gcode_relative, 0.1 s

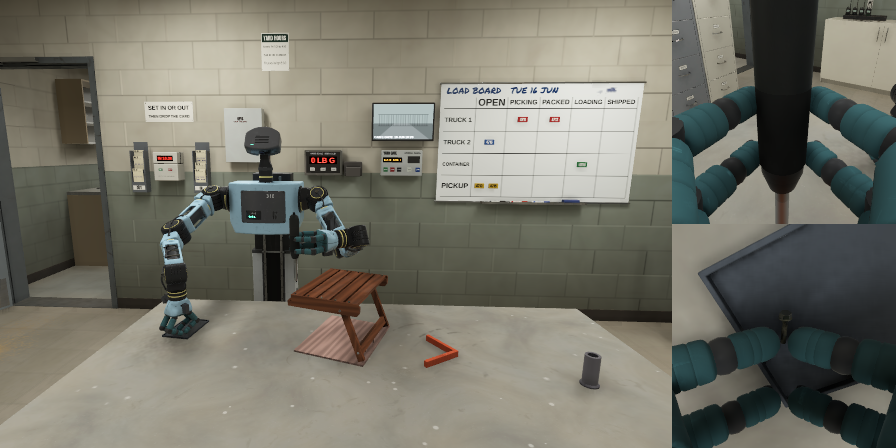R 585 -184 5, 0 0 -100, -85 53 0, 3, tips 19 -10 109, 19 10 109, -19 10 109, -19 -10 109. L 657 231 350, 52 -85 0, -85 -52 0, 21, tips 19 19 130, 19 -18 130, -19 -19 130, -19 19 130. Base. Camera 1825 425 625, -98 -6 -18, -6 100 0

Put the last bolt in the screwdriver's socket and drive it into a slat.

T1 G91 G1 X-0.8 Y0.3 Z-2.3 A0.0 B0.1 C-0.4 S3.0
T2 G91 G1 X0.0 Y0.0 Z0.0 A0.0 B0.0 C0.0 S6.4
